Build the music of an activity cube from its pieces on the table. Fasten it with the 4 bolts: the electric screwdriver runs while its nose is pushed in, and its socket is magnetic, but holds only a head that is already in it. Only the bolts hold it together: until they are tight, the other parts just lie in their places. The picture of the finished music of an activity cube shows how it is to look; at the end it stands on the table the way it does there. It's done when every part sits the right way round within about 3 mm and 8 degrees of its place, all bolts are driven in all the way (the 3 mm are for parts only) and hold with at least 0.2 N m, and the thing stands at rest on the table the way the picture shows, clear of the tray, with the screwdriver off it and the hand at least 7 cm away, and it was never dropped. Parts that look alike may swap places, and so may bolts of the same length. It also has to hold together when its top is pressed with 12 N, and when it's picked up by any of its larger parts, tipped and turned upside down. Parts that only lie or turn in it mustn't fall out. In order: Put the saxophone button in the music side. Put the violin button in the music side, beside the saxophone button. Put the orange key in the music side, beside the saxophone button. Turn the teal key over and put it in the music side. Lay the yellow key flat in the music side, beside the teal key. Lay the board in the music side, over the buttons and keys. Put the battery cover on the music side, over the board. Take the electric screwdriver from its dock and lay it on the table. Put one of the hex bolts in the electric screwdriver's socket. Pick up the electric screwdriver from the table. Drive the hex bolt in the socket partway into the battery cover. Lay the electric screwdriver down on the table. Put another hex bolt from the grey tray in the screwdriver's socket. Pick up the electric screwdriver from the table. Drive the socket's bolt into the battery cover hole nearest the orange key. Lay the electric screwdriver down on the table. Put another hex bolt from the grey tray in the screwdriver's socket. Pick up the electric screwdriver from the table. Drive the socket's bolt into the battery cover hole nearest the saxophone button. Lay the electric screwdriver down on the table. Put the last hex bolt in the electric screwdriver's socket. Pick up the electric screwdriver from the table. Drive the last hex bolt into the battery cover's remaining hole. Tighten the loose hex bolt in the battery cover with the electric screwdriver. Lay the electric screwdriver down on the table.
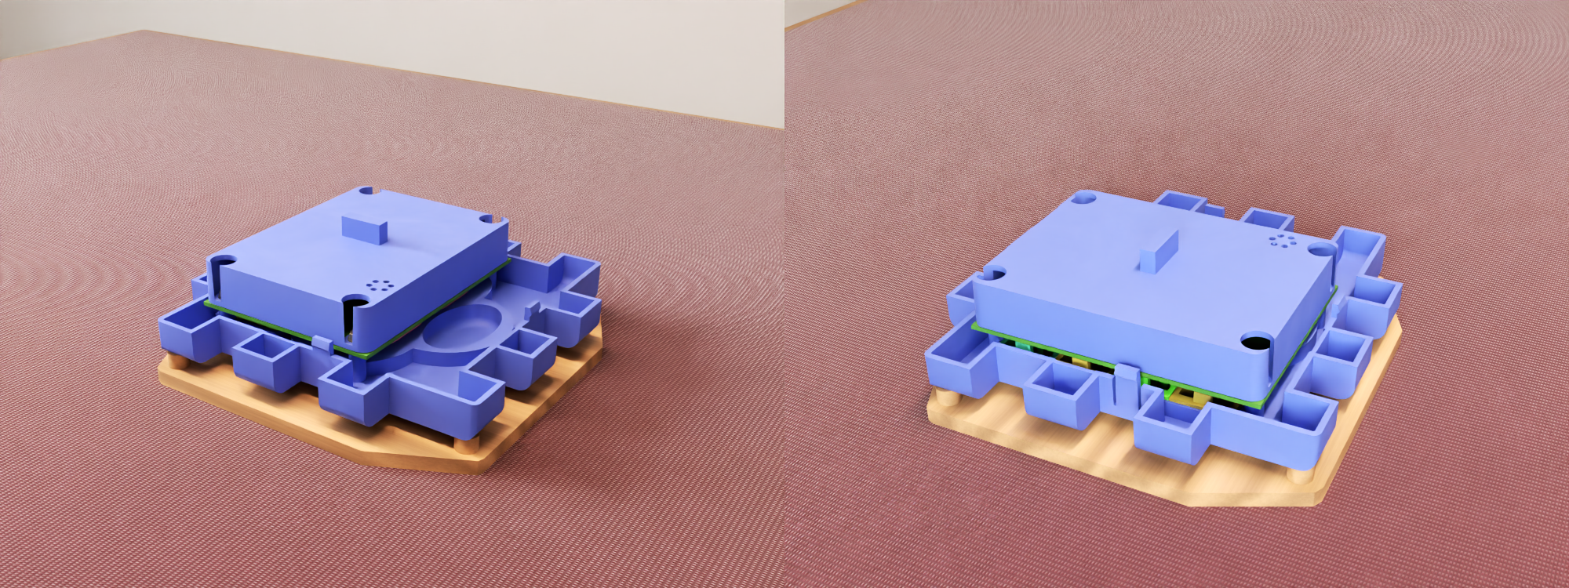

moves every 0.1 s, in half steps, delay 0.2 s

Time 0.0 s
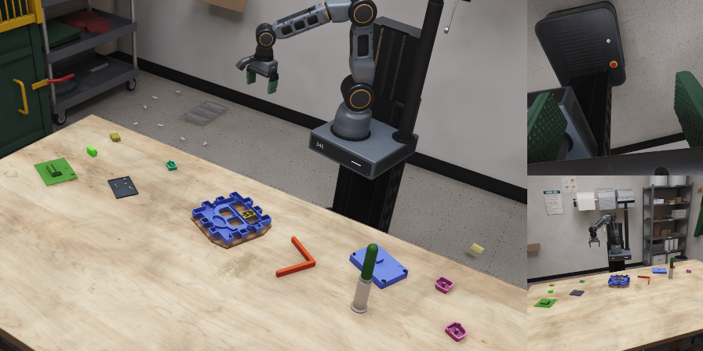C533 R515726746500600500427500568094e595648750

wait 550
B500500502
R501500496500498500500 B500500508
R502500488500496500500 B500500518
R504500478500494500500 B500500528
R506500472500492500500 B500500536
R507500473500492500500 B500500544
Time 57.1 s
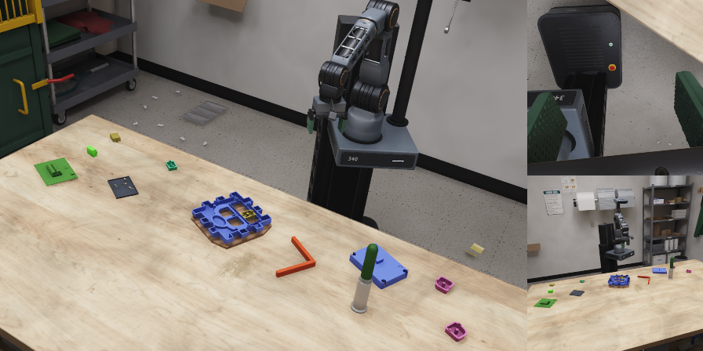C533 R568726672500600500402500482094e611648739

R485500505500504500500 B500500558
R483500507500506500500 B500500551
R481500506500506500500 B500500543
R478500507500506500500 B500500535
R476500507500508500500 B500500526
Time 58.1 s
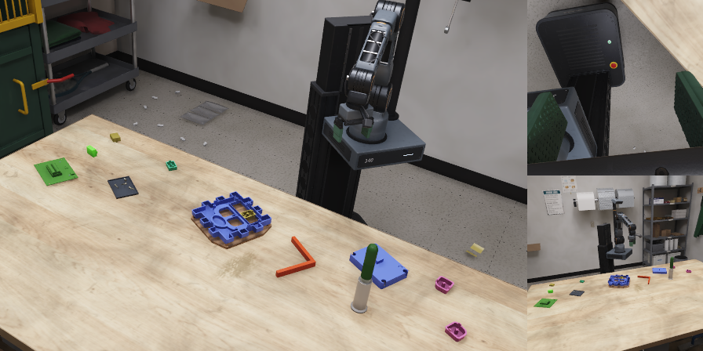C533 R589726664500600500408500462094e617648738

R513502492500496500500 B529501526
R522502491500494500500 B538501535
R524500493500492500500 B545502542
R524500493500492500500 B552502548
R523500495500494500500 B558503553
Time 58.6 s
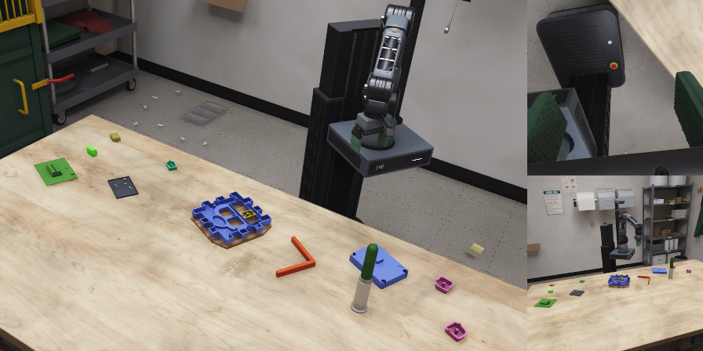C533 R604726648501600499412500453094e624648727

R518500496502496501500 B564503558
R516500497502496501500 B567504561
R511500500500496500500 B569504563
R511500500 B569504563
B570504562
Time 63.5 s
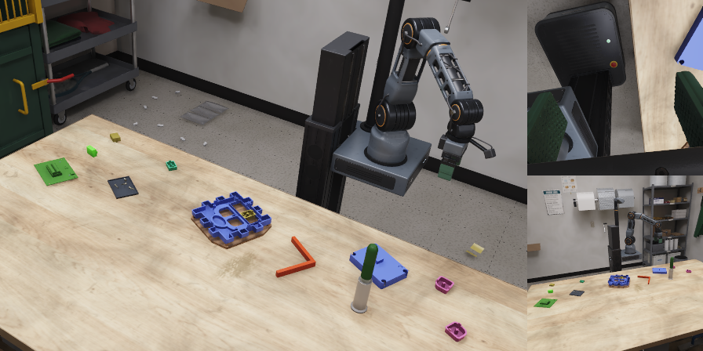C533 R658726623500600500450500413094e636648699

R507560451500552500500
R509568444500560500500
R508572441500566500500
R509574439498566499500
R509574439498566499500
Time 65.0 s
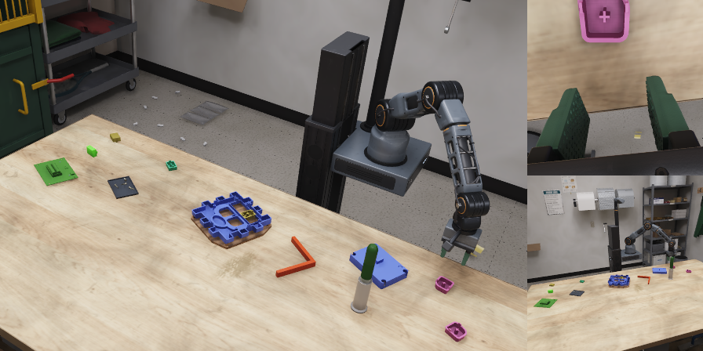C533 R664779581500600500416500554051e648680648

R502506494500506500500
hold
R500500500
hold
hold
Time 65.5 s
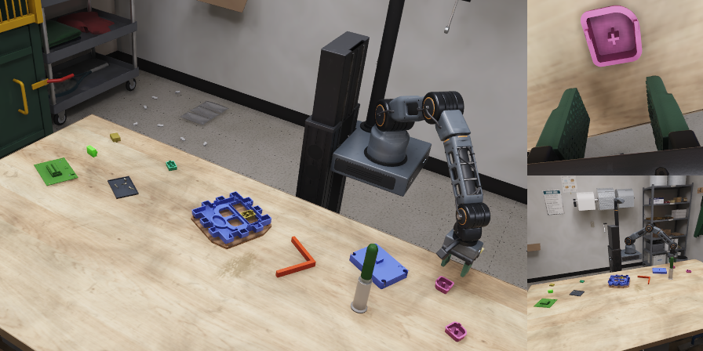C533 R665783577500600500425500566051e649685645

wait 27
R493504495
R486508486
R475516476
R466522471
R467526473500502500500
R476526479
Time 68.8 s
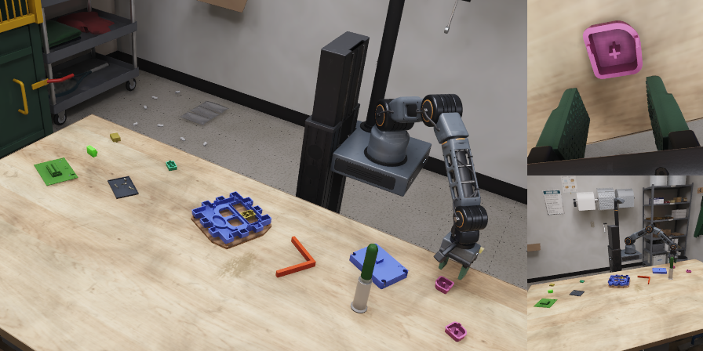C533 R662785575500600500424500566051e647687643

R485524488
R495520496
R500514500
R501508498
R501504498
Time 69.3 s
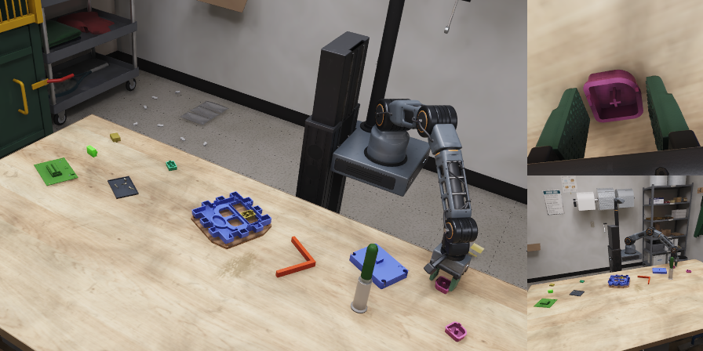C533 R656792570500600500425500566051e645694639

hold
hold
R499500502500500500460
R499500502500500500460
R500500500500500500460
hold
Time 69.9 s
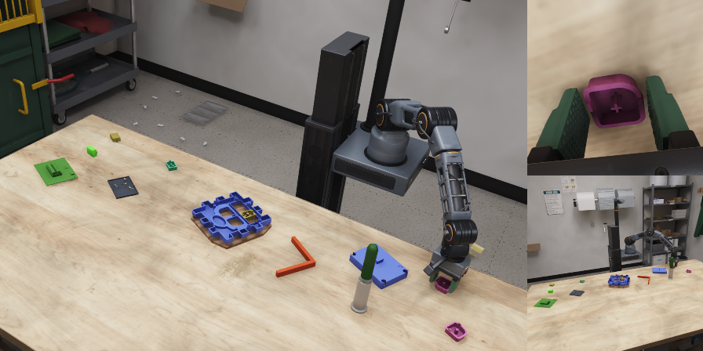C533 R656793570500600500425500566051e645695639

R500500500500500500460
R500500500500500500490
R500500500500500500490
R500500500500500500490
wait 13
R500496500
R500490500
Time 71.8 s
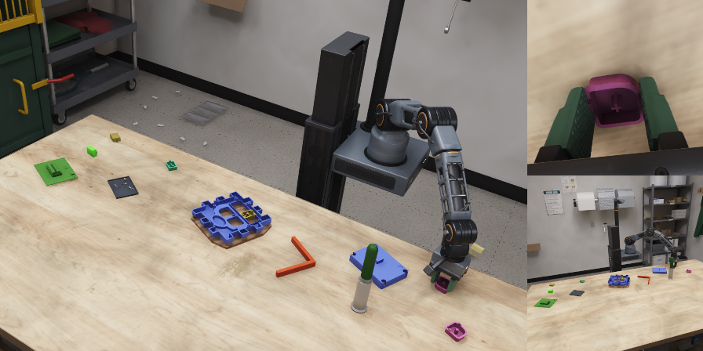C533 R656793570500600500425500566042e645695639

R500482500
R500476500
R493468502500498500500
R483460507500496500500
R469450510500492500500
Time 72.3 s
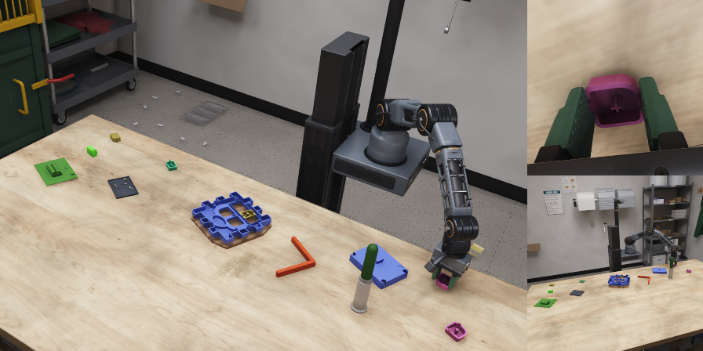C533 R656789570500600500425500566042e645692639

R454448516500490500500
R437456522500486500500
R420466527502482501500
R411480530502478501500
R403492534500476500500
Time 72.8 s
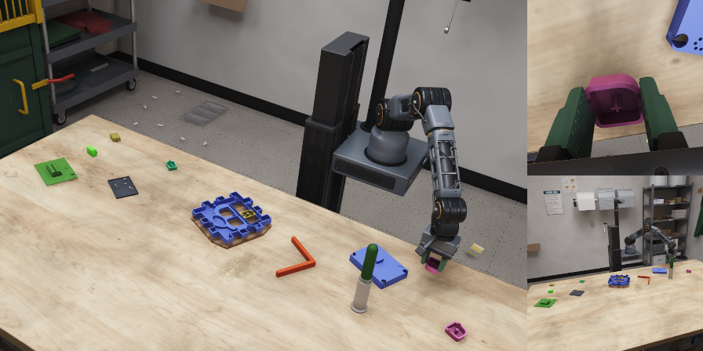C533 R644776574500600500419501558042e639682645

R401498535500476500500
R400500537500476500500
R401500535501476503500
R401498535501476503500
R399500534500476500500
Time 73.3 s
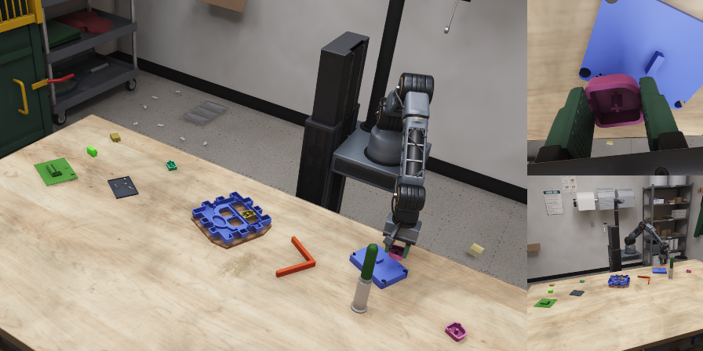C533 R620775582501600500409501541042e627675650

R399500534500476500500
R401500535500476500500
R401498535500476500500
R400498537501476503500
R401500535501476503500
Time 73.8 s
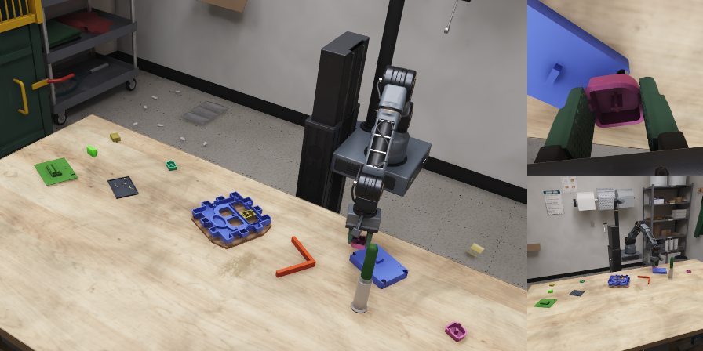C533 R590775593501600500401501517042e614673655

R401500533500476500500
R401500535500476500500
R401500535499476502500
R401502535499476502500
R401502535500476500500
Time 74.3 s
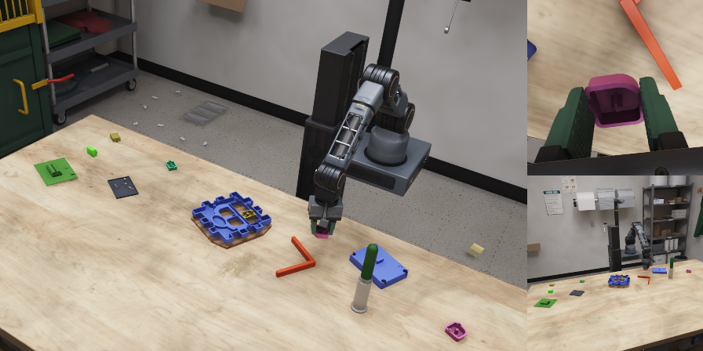C533 R566774601500600500400500496042e602674659

R401502535502476501500
R401500535502474501500
R400498537499474502500
R400498537499476502500
R401500535500476500500
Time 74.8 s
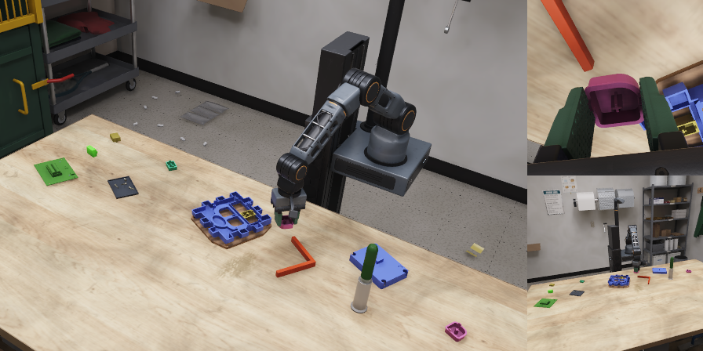C533 R539775610500600500404500473042e589681663

R401504533500476500500
R404508532499478502500
R415512529499480502500
R427516525500484500500
R449514518500488500500
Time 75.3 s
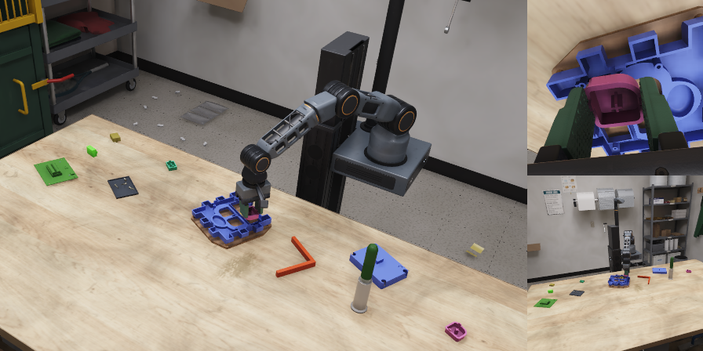C533 R509776621500600500413500450042e575694667

R468510512499492502500
R486504504
R496502501
hold
hold
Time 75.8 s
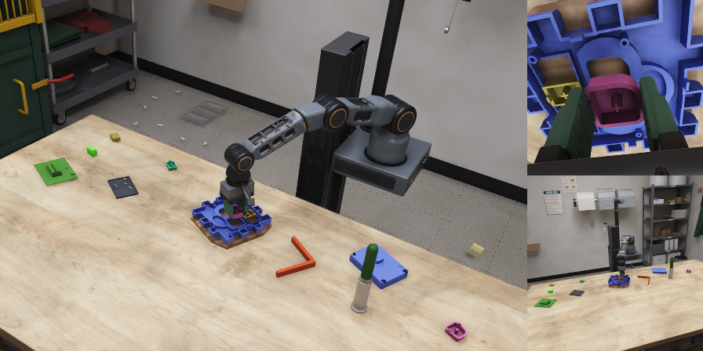C533 R499778624500600499418499443042e569707669

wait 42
R502504501
R502508501
R504510501
R503510503
R503510503
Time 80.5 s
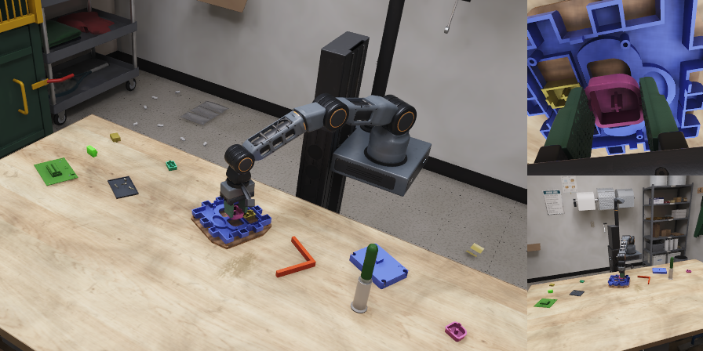C533 R499779624500600499417499444042e569707669

R501510503
R501510503
R504510501502498501500
R504510501
R502510501500500500500
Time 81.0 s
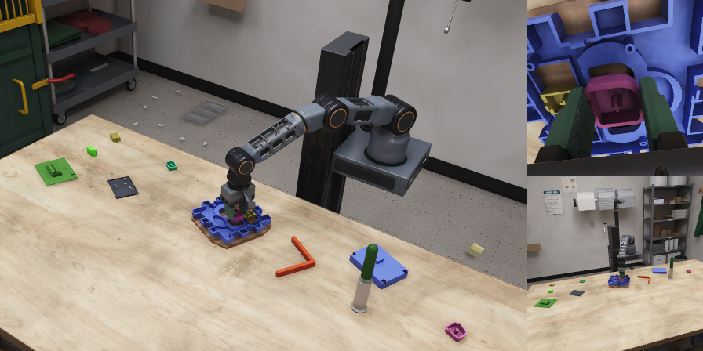C533 R500782625500600499417499444042e569707669

R502510501
R500510500
R500508500
R500506500
R500504500
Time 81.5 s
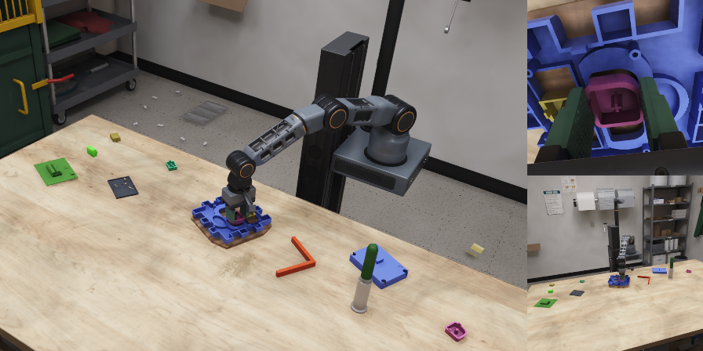C533 R501785625500600500418500443042e569708668

R500504500
R500504500
R500506500
R500508500
R500508500
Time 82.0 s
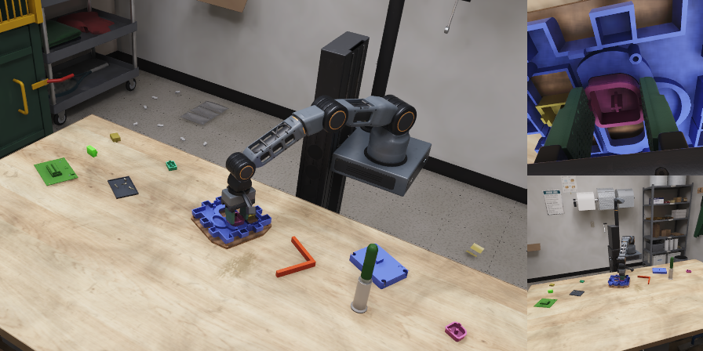C533 R501786625500600500418500443042e568709668

R500508500
R500508500
R500508500
R500506500
R500504500
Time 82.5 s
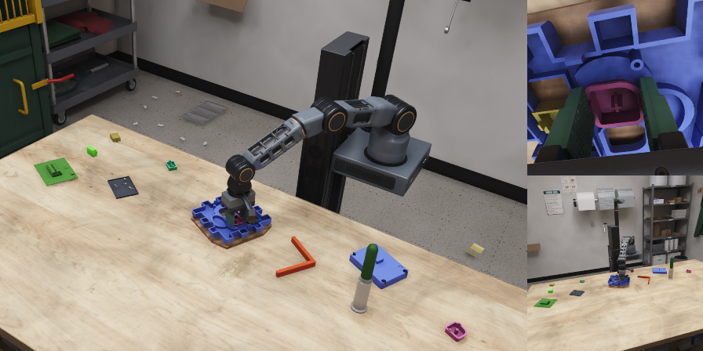C533 R501789625500600500418500443042e568710668

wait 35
R500500500500500500515
R500500500500500500506
hold
hold
hold
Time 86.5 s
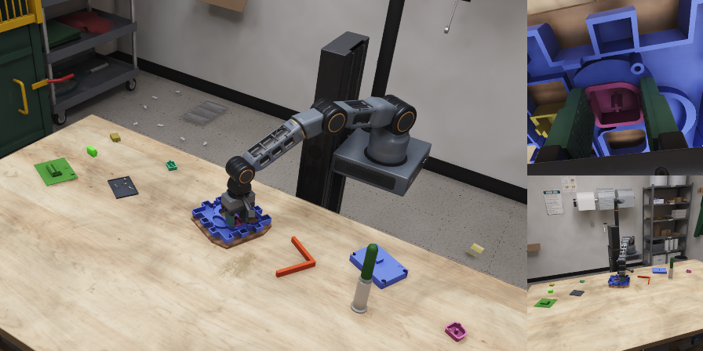C533 R501790625500600500418500443042e568711668

hold
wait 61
R500498500
R500494500
R500488500
R500482500
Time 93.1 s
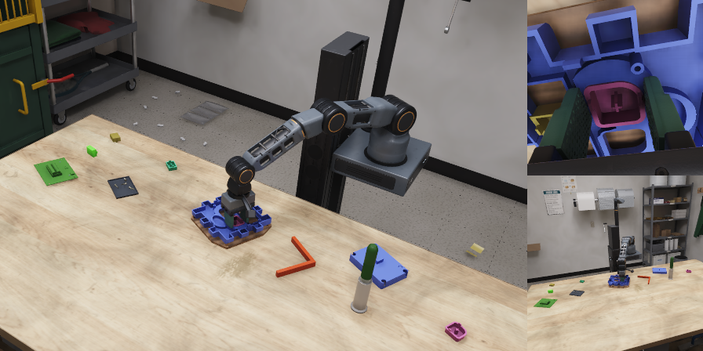C533 R501790625500600500418500443048e568711668

R504476499
R515476495
R531478485500500500503
R552486472
R570492463
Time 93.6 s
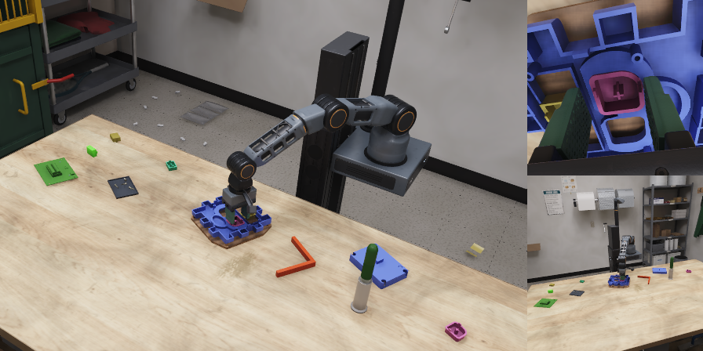C533 R502785625500600500418499443048e569706668

R585496458
R593498454
R594500455
R595500453
R593498452
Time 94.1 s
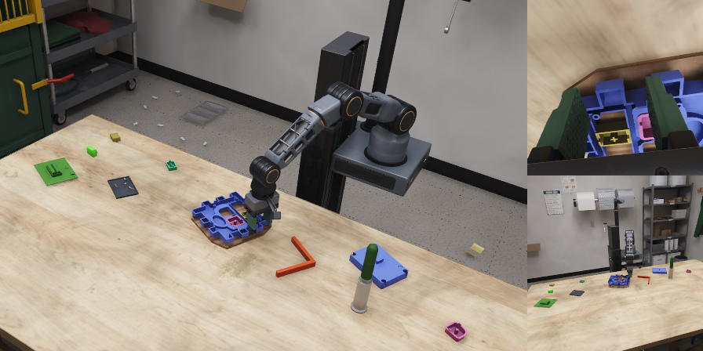C533 R521783615499600500418499443051e579693663

R591498454
R593500454
R595500453
R595498453
R595498453
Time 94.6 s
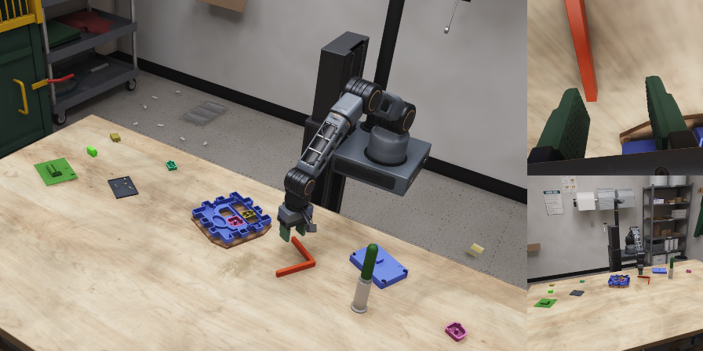C533 R547783602499600500418499443051e591685657

R593498454
R594498455
R595498453
R595498453
R595498453
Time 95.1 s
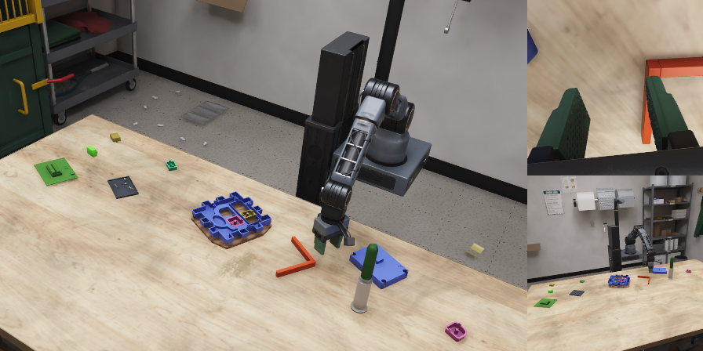C533 R572782590499600500418499443051e604682651

R593498452
R594498451
R589500453
R582502459
R570500465
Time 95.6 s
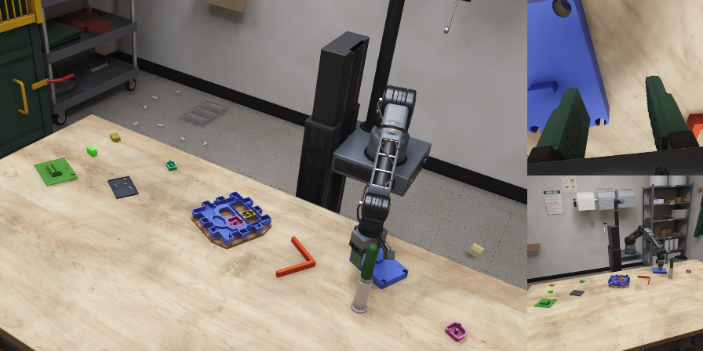C533 R598782577499600500418500443051e616685645

R550500478
R530498487
R513498494
hold
hold
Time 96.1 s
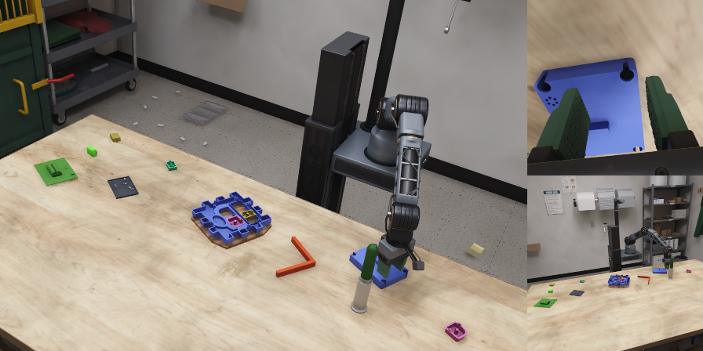C533 R615782569500600500418500443051e624688641

R500500500
hold
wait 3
B505500500
B516500499
R500502500 B531500498
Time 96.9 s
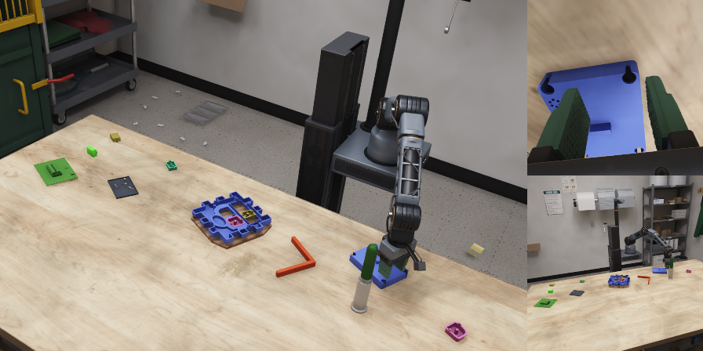C533 R615782569500600500418500443051e624689641

R498502499 B544500497
R498500499500502500500 B552500497
R496500499 B558500496
B559500495
R498500499 B556500495
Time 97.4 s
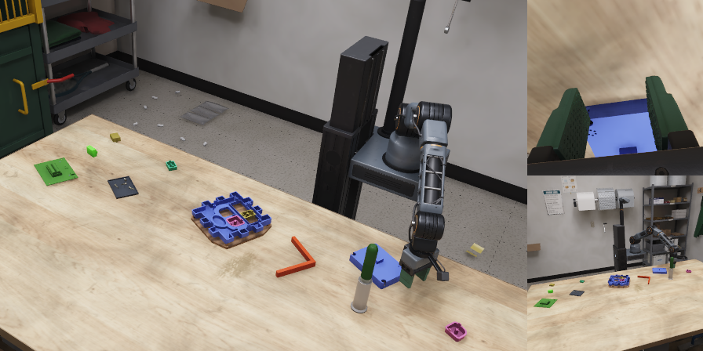C533 R629782560500600500417500444051e639688632

B549500496
B539500497
R502500501 B526500498
R504500501
R506498502500498500500
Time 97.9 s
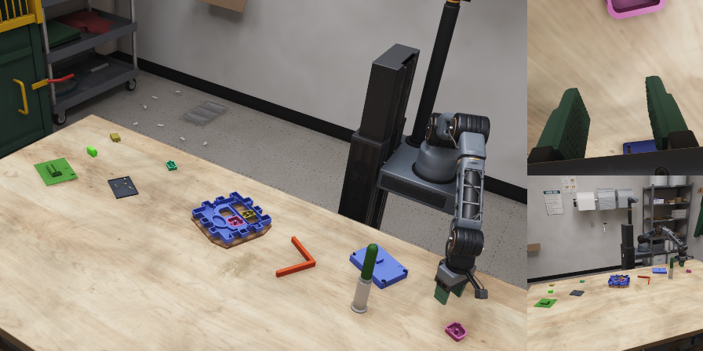C533 R650782546500600500416500446051e662689618

hold
R504500499
hold
hold
hold
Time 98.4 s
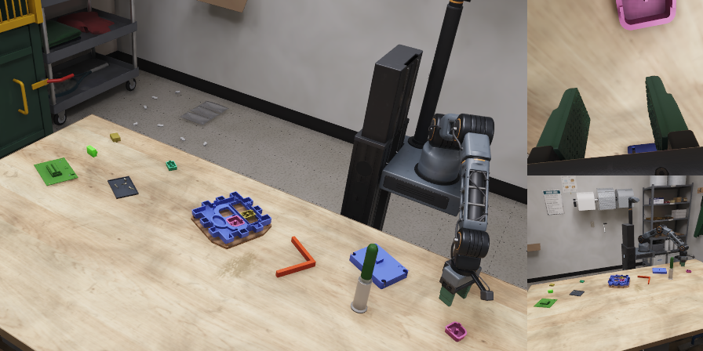C533 R654782544500600500416500445051e664688617

hold
R498500499
hold
R500500500
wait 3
R501500498
R498506487
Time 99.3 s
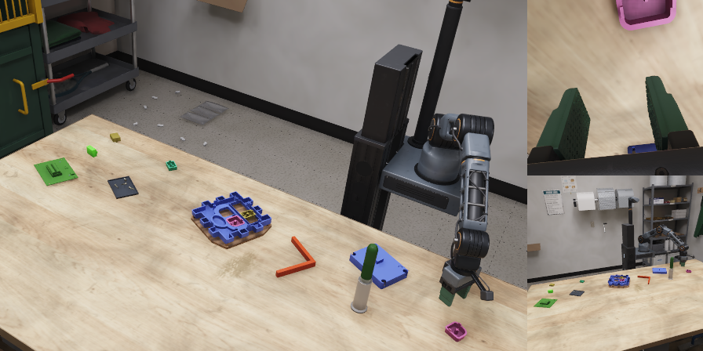C533 R654782544500600500416500445051e664689617

R497512473
R496520458
R495522449
R496520456
R496514469
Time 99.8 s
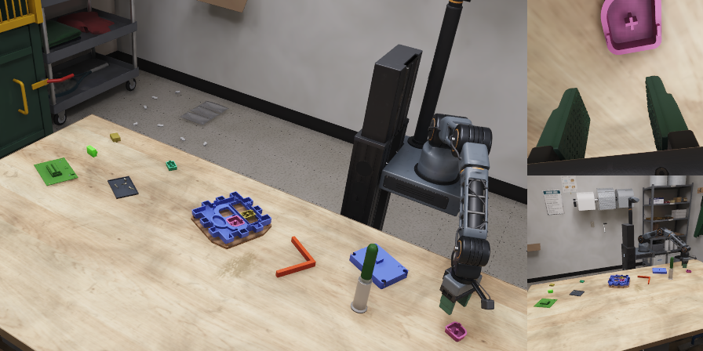C533 R653785538500600500416500445051e664695614

R499506485498500499500
R499502496
hold
hold
hold
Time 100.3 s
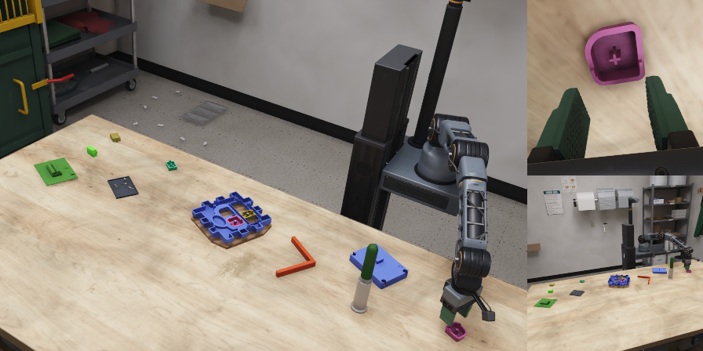C533 R652787532500600500417500445051e664706610

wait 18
R501500498
R502502494
R503504491
R505506487
R505510485502500501500
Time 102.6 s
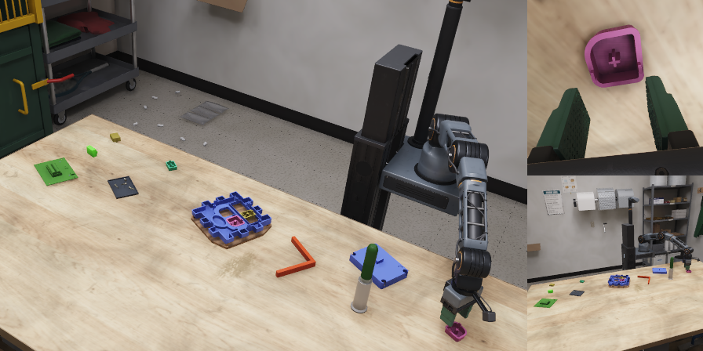C533 R652787531500600499416500445051e664706610

R505514487
R505518491
R504516495
R501514498
R500510500
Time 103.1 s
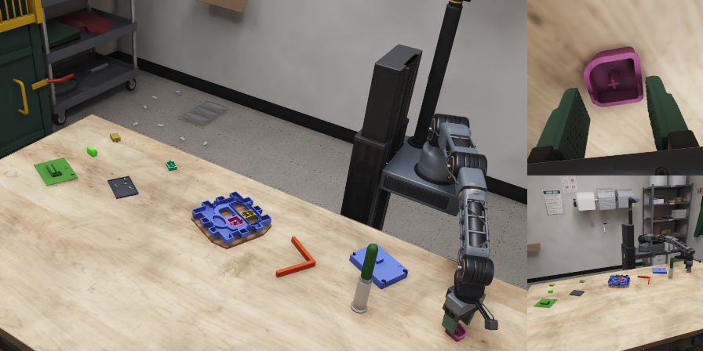C533 R654791528500600500416500445051e664715608

R500506500
hold
hold
R500500500500500500460
R500500500500500500460
R500500500500500500460
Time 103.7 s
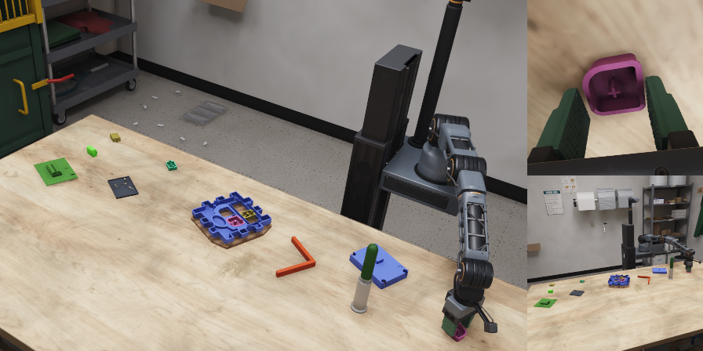C533 R654793528500600500417500445051e664717608

R500500500500500500460
R500500500500500500490
R500500500500500500490
R500500500500500500490
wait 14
R500498500
R500494500
R498488499
